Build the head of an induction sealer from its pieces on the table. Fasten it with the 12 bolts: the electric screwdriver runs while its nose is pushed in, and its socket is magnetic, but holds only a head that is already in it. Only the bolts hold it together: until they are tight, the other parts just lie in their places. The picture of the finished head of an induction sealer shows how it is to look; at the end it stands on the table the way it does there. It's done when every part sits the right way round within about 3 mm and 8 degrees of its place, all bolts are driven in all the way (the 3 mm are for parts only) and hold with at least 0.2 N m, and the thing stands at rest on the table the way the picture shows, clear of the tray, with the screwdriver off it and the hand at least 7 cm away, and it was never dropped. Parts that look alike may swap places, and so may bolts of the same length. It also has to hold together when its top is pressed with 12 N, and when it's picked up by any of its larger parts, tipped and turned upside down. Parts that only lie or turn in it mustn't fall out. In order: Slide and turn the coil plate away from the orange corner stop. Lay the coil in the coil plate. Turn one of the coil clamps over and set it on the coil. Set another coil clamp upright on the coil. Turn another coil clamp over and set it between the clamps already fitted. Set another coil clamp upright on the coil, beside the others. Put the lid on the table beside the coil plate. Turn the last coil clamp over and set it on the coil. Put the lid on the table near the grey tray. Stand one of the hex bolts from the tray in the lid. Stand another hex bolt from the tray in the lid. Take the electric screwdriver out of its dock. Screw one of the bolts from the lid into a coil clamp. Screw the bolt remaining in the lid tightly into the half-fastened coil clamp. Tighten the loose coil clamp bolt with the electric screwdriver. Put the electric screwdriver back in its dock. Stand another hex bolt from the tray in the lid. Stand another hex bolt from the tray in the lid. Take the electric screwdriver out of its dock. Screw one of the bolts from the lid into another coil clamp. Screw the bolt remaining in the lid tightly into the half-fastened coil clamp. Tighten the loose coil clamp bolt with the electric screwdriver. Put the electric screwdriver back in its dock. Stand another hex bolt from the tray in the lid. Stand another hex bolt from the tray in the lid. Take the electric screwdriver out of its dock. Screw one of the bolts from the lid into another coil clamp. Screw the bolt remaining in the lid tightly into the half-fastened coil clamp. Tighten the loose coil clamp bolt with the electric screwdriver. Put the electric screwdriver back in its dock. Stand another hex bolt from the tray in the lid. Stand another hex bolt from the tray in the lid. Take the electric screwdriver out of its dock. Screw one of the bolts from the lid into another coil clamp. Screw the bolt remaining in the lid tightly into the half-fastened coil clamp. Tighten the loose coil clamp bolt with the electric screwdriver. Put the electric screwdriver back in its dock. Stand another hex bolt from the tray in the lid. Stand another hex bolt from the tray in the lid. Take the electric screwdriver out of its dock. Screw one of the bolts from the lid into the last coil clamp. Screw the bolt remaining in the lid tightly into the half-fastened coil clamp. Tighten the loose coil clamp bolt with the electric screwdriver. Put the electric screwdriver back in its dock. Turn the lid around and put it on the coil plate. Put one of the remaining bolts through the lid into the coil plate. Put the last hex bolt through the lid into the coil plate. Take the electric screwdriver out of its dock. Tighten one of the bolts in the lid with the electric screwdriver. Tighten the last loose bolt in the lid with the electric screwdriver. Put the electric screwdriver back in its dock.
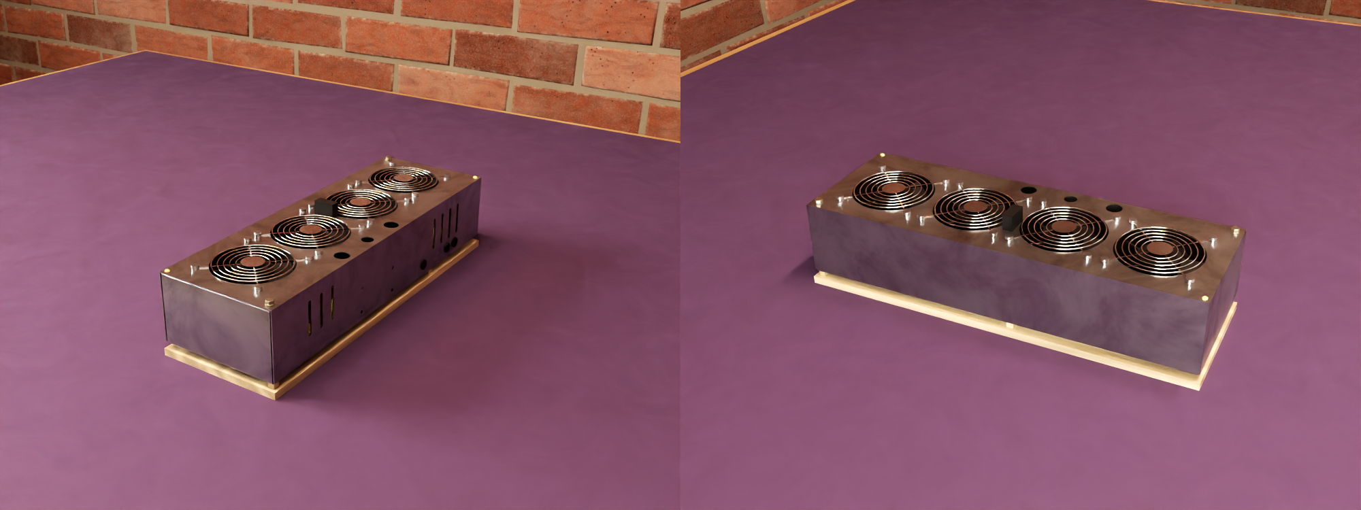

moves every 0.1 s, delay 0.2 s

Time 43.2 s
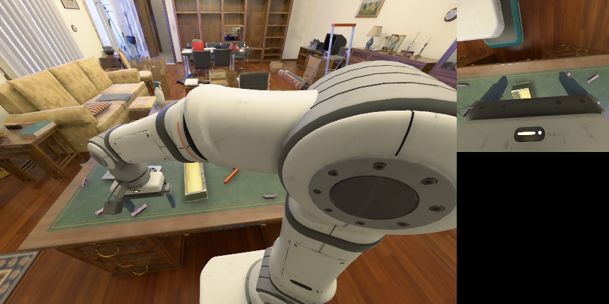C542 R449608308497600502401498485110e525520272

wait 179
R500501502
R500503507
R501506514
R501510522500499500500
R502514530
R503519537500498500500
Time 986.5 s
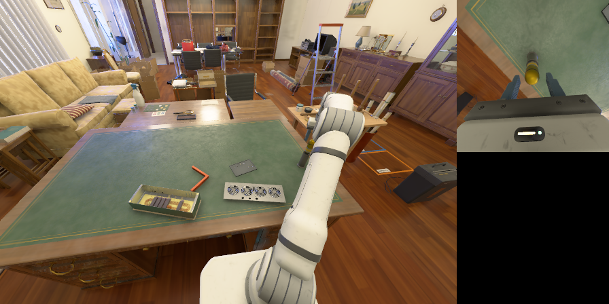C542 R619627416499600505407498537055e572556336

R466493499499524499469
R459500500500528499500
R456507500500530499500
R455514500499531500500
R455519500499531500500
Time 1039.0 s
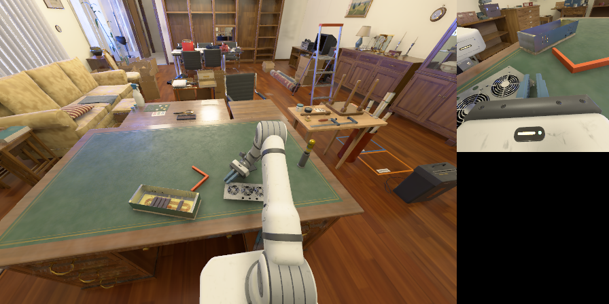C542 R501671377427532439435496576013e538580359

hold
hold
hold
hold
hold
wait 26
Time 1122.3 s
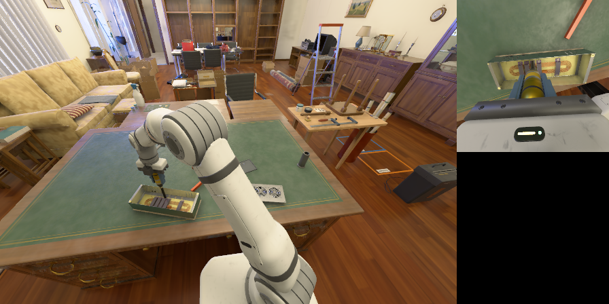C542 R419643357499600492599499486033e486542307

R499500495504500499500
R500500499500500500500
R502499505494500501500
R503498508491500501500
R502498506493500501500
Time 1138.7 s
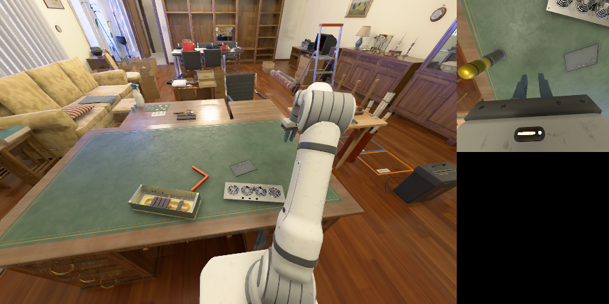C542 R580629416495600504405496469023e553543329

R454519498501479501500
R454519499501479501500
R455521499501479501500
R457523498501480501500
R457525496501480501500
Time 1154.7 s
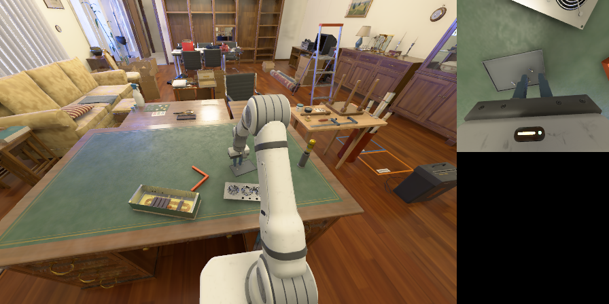C542 R518667409495600503404496471023e526549338

R499499500500531499500
R500499500500531499500
R499499500500531499500
R499499500500531498500
R499499500500531498500
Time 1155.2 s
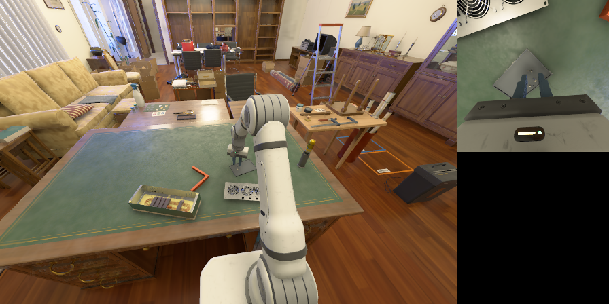C542 R518666407499600504404498529023e525549337

R499500500500531499500
R499501500500531499500
R499502500501531498500
R499503500501531498500
R500503499501531499500
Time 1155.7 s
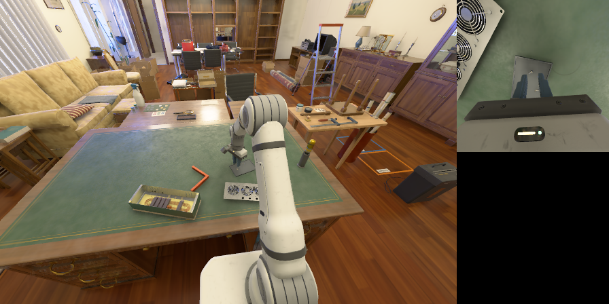C542 R516666405504600503441500581023e523549338

R500504500501531499500
R499506500501530498500
R499507500501528498500
R500506500501525499500
R500504500501519499500
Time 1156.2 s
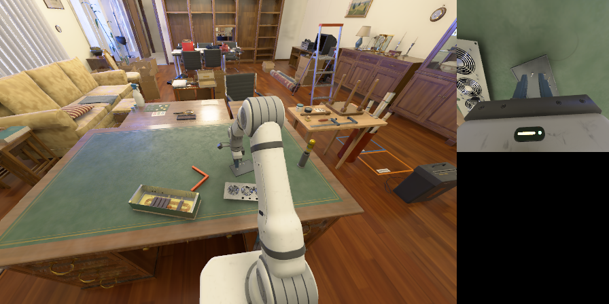C542 R513669405508600500494500600023e522551340

R499504500501512499500
R499502500501507499500
hold
hold
hold
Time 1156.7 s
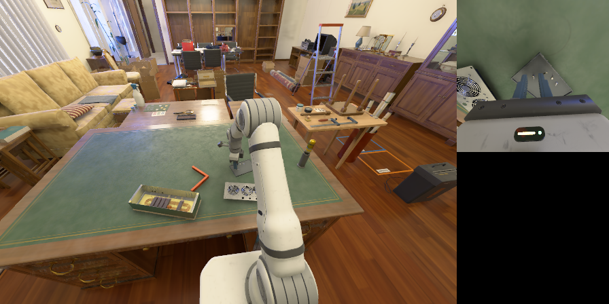C542 R512671405510600499521498598023e522552340

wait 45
R500501500500500500497
hold
R500502500500499500500
R500504500500498501497
R501506500500497501500
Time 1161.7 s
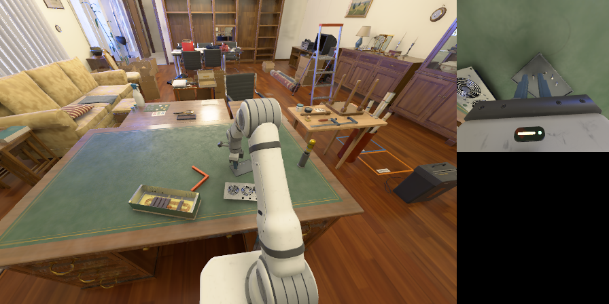C542 R512671405510600500521498598020e522552340

R501507500500498500497
R500508500500498500500
R500508500500499500497
R500508500
R500506500
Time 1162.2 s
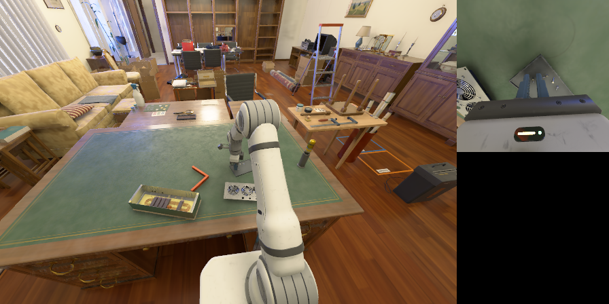C542 R513675405509600500516499599011e522554342

R500503500
hold
R500500500500500500497
hold
R500500500500500500497
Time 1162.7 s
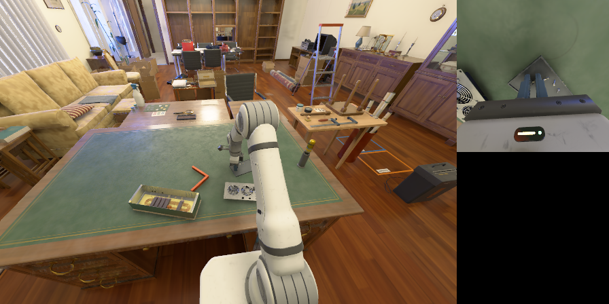C542 R513677405509600500517499599007e522555343

hold
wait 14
R500499500
R500496500
R502492499500499501500
R507488497499499503500
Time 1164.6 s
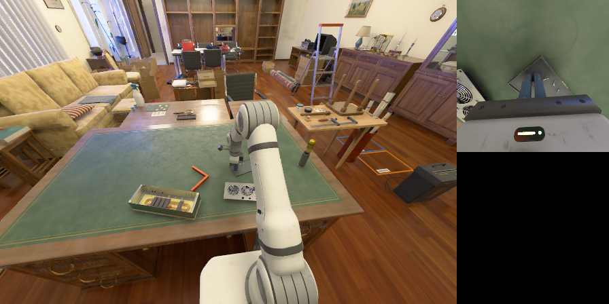C542 R513676405509600500517499599006e522555343

R514485494498499506500
R521484490497497510500
R527484486497496514500
R534487485497495518500
R539490483497495521500
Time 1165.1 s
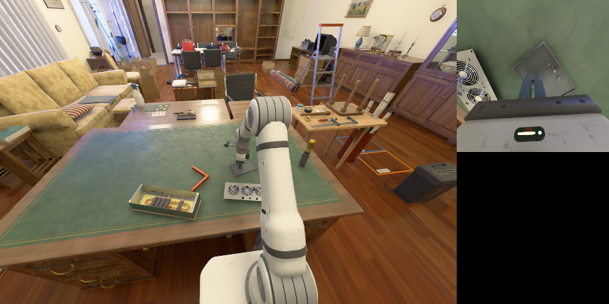C542 R522668401495600497512504599006e531549338

R540492482497495522500
R540492481498494522500
R541494481499494523500
R542495481500495524500
R543497482500495524500
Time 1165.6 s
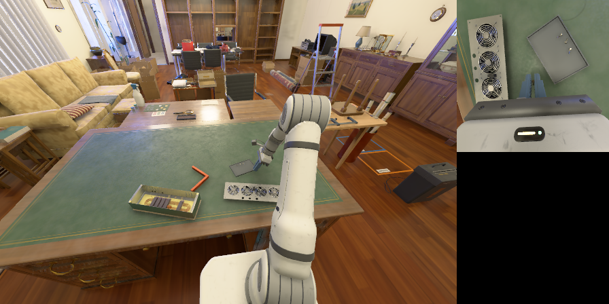C542 R542664393460591491500510600006e549548337

R544498482500495524500
R544498482500495524500
R544499481501496523500
R542502481501496523500
R540504482501497522500
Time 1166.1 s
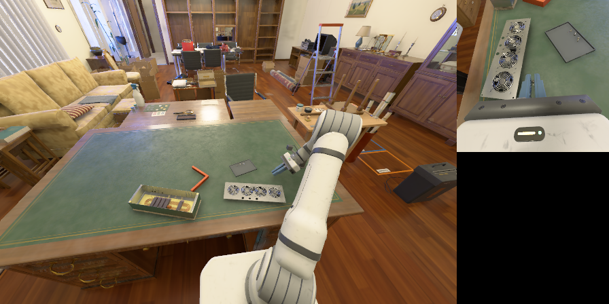C542 R567663383425565487487506599006e574560338

R536505484501497520500
R529505487501498516500
R520505491501499511500
R512503494501499506500
R505501497500499503500
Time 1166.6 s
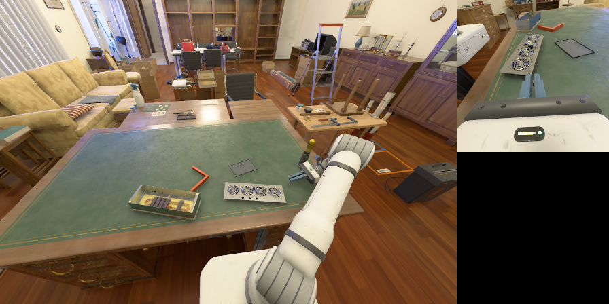C542 R587666375408536484482497598006e595580338

hold
hold
hold
hold
hold
hold
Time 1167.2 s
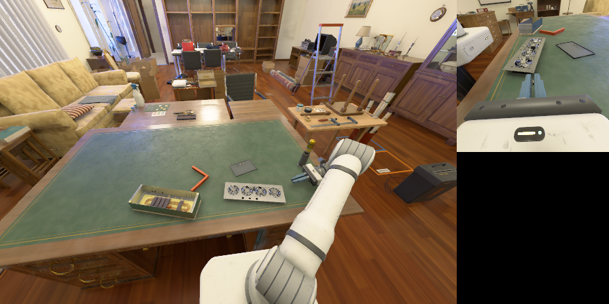C542 R589666374407532484481496598006e598585338

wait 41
R498500500
R495500499
R489500497
R482500495
R478501494
R477502493
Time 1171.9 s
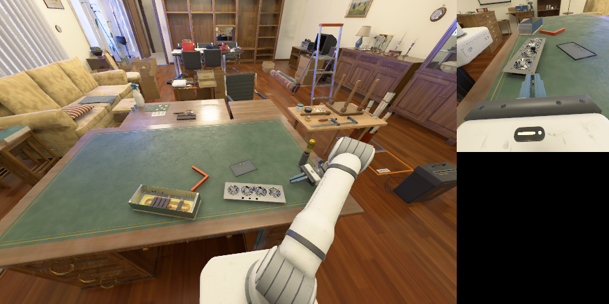C542 R586667373407532484481496598006e597583338

R479503494
R484502495
R490502497
R494502499
R497501500
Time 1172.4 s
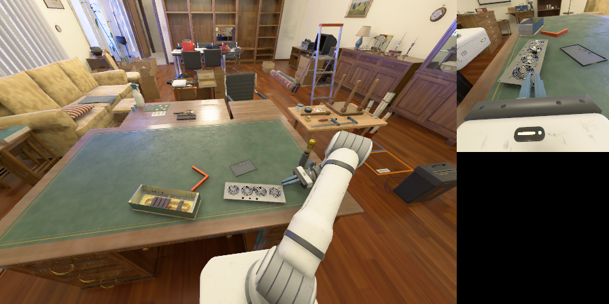C542 R575668370407532484482497598006e592578339

hold
hold
R500500500
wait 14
R500501500
hold
R500502501
hold
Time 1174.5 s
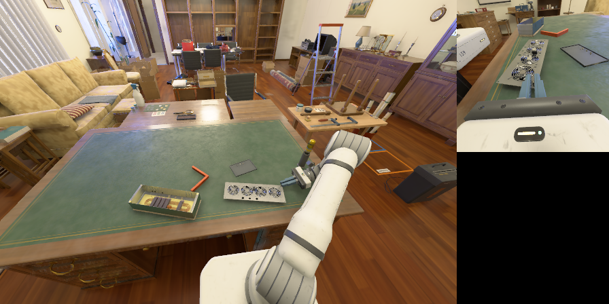C542 R574669370407532484482497598006e592578339

R500501500
R500501499
R500502500
hold
R500501500
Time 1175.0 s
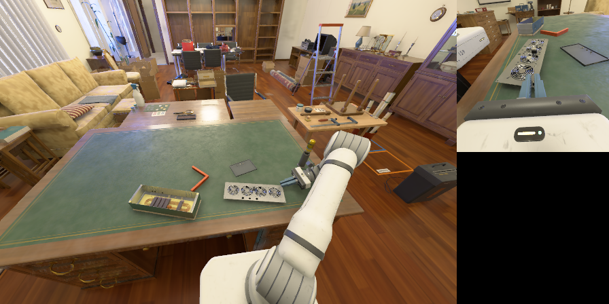C542 R574669371407532484482497598006e592579340

R500501499
R500501499
R500501499
R500502500
R500502500
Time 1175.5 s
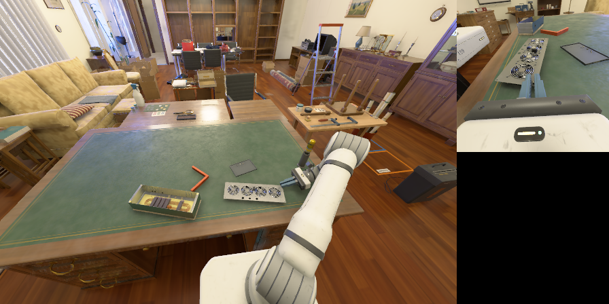C542 R574670370407532484482497598006e592579340

hold
R500500500
hold
hold
hold
R500500500500500500507
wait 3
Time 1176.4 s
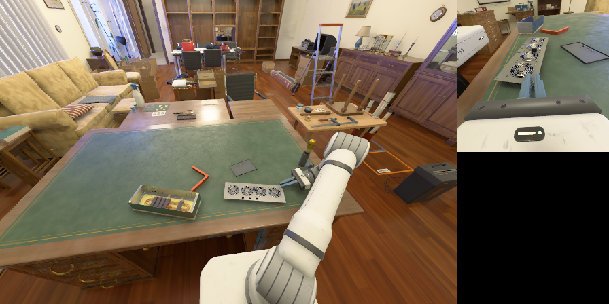C542 R574671370407532484482497598006e592580340

hold
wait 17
R500498500
R502496500
R502492501501499498500
R501486503503498496500
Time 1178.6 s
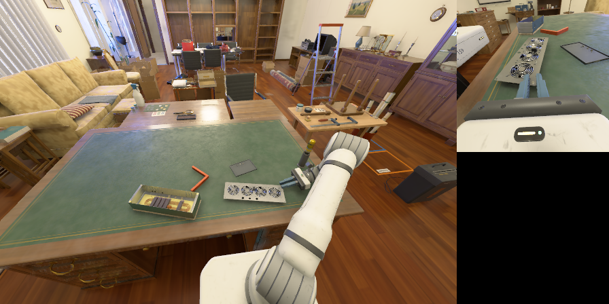C542 R574670371407532484482497598013e592579340

R497480506506495494500
R491477510510492490500
R485478513513489487510
R479481514515485485500
R477487516517482484500
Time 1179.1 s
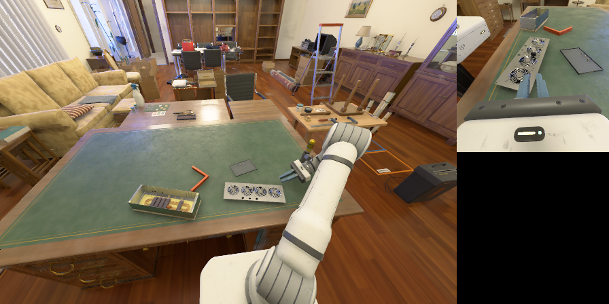C542 R571660375415548479469486594013e583566338

R475494517518481484500
R474498518518480485500
R474500518517479487500
R474501517517479487500
R474502518517478488500
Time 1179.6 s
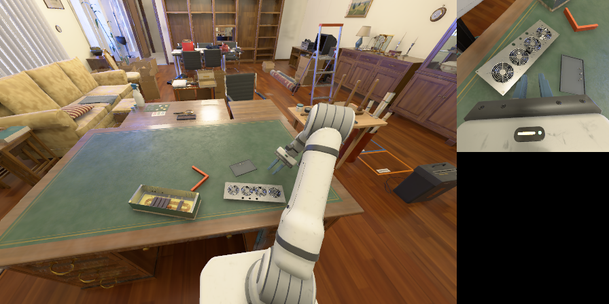C542 R558657385442577473433473569023e563553338

R473502520518477489500
R472503520517477489500
R472503520517477490500
R472502521517477491500
R472503522517477491500
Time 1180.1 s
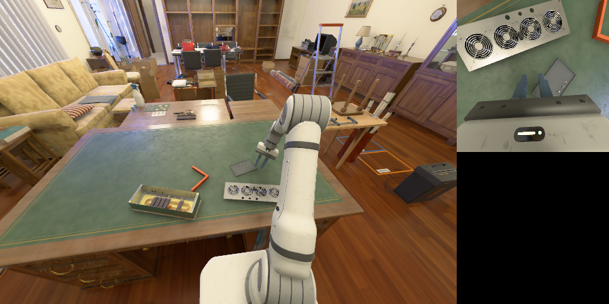C542 R545658395468593481408474530023e549548337

R472504523517476491500
R471507523515476492500
R471513523513476493500
R473518520511479494500
R477521515508483495500
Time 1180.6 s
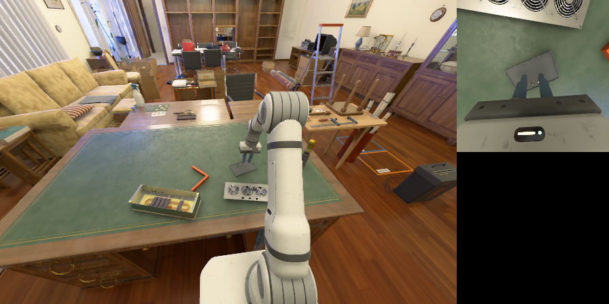C542 R529660408487599500403488480023e535546336

R483520509505487497500
R489516506503491498500
R495510503
R498504501501499500500
hold
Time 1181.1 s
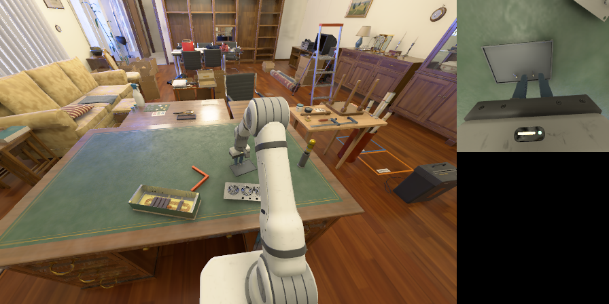C542 R519670415494599508411498455023e527551340

hold
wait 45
R500501500500500500497
R501502500
R501504500
R500505499500500500497
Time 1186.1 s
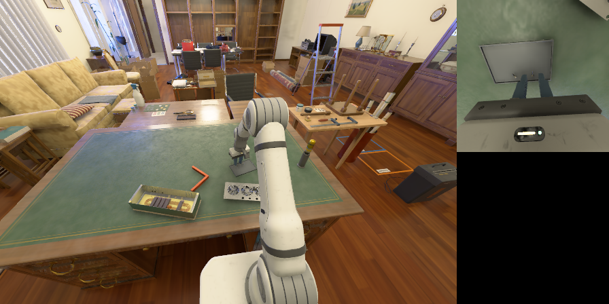C542 R519671415493599509411498454023e526552341

R500506499
R500507500500500500497
R500508501
R500508500500500500497
R500507500
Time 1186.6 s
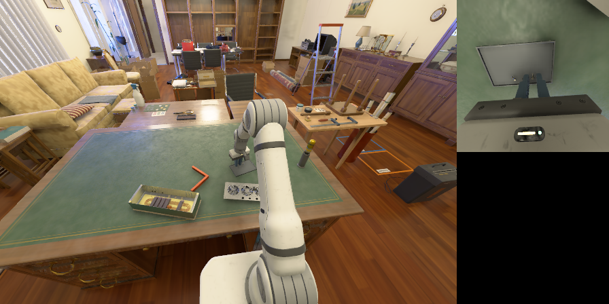C542 R519674415493599509411498454015e526554343

R500505500
R500503500
hold
R500501500500500500497
hold
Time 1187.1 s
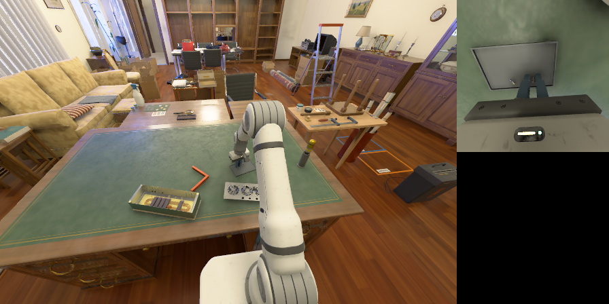C542 R519677416493599509411498454012e526555344

R500501499500500500497
hold
hold
hold
hold
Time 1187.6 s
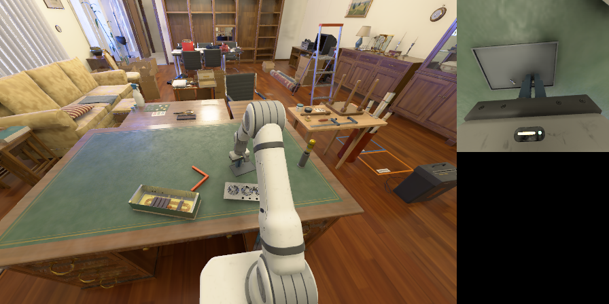C542 R519677415493599509411498454007e526555344

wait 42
R500500499
R499499498
R499497497
R499497496
R499498495
R498500495
R498502496
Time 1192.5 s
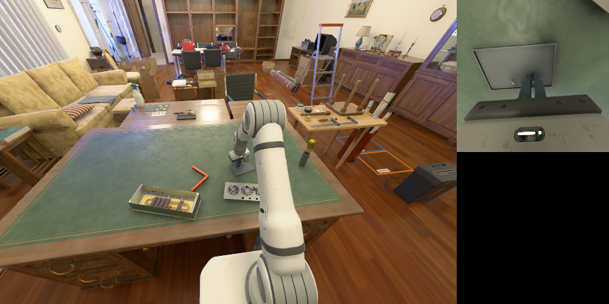C542 R519676414493599509411498454007e526554343

R499503498
R500502500500500500504
R501501500
hold
hold
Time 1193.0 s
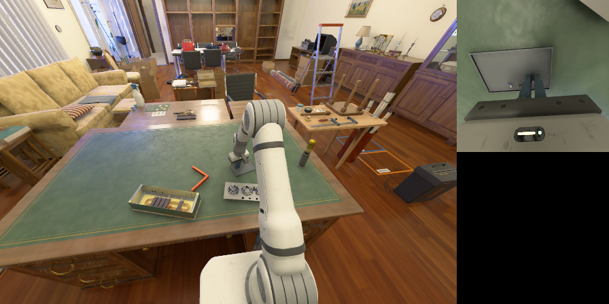C542 R518677413493599509411498454009e526554343

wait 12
R500500500
R500498500500501500500
R500495500500503500500
R499491500499508500500
R499488500499513501500
R500488501499520501500
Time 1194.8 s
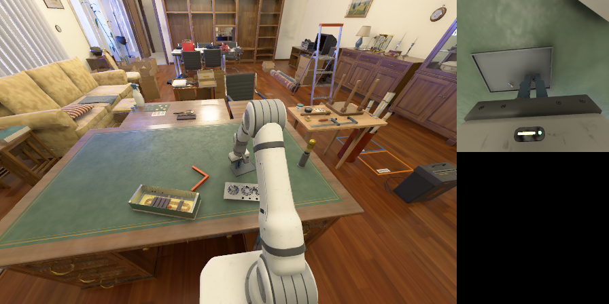C542 R519676413494599509410498456011e526553342

R500489501498526501513
R499491501498529501500
R499492502498530501500
R500493501498531501500
R500494501498531500500
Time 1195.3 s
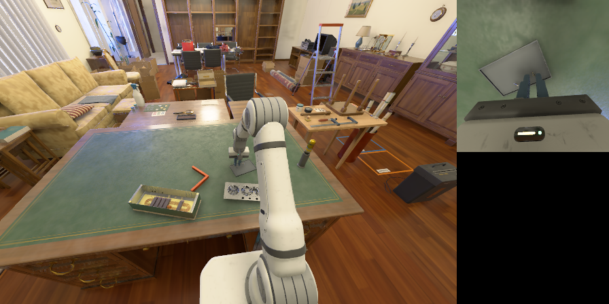C542 R518670412495600508400496495017e526551340

R499495501498531500500
R499496502499531500500
R500497501499531500500
R500497500498531500500
R500498501498531500500
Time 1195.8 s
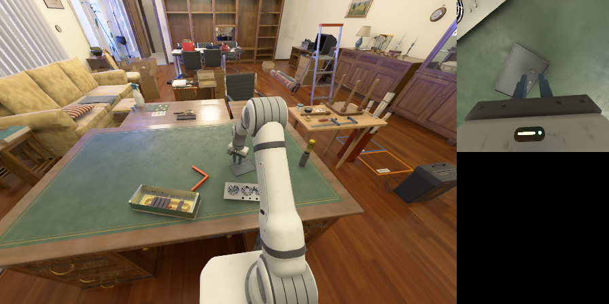C542 R517667411499600506414496551024e525551340

R500499502499531500500
R500499501499531500500
R499499500499531499500
R499499500499531499500
R499499501499531499500
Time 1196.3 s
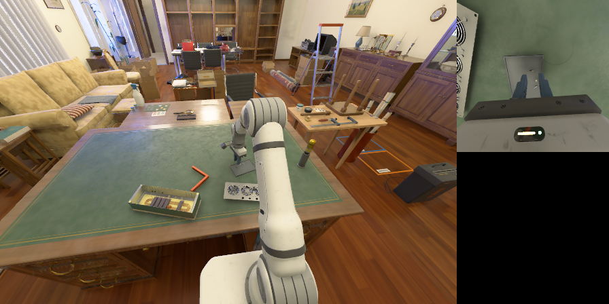C542 R516666410501600503457498590024e525552341

R500500501499531499500
R500501501499531499500
R499501501499531499500
R499501501499531498500
R499502501500530498500
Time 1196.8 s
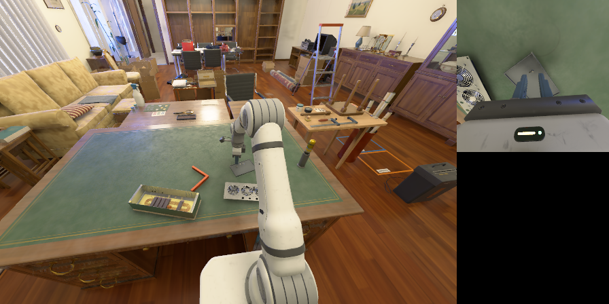C542 R514666411504600499514501599024e524553342

R500504501500530498500
R500506501499531498500
R499507501499530498500
R499506501500526498500
R500505501500522498500
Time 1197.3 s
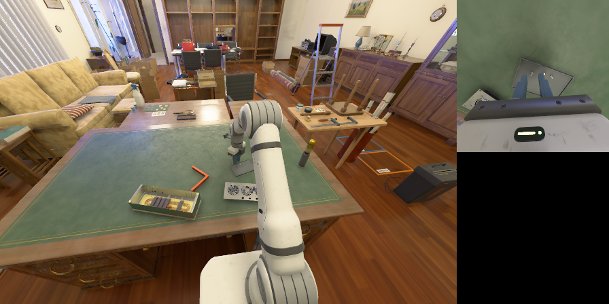C542 R512669412505600494570501571024e524556344

R500504500500516499500
R499503500500510500500
R500501500
R500500500500501500500
R500500500
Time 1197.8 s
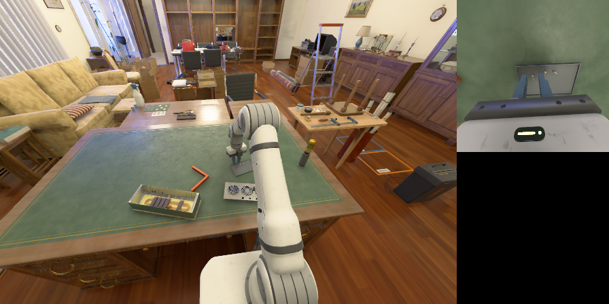C542 R511671414505600492589500546024e523558345

hold
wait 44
R500500500500500500497
R500501500
R500503500500500500497
R500505500
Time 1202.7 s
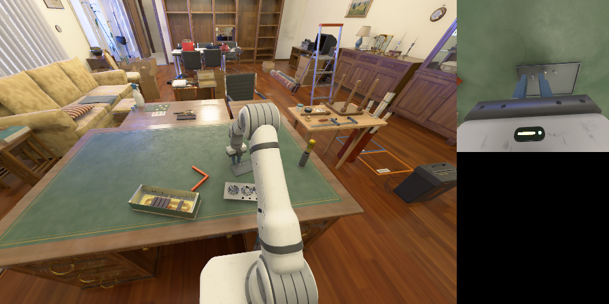C542 R511671414505600492589499546021e523558345

R500506499500500500497
R500507499
R500508499500501500497
R501508500
R501507500
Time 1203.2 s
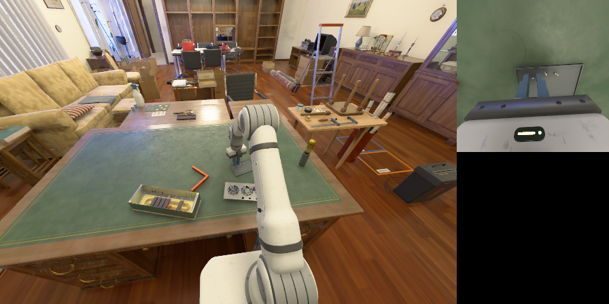C542 R511674414505600492589499546012e523560347

R500504500
R500502499
hold
R500501500500499500503
R500501500500500500497
